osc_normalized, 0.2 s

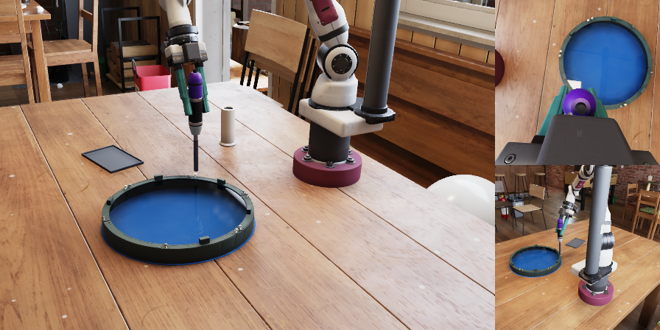R 336 -38 203, -2 42 -91, 100 4 0, 30. Camera 787 1018 585, -44 -80 -41, -88 47 3

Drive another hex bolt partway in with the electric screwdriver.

[0.000, -0.020, -0.020, 0.000, 0.000, 0.000, 1.00]
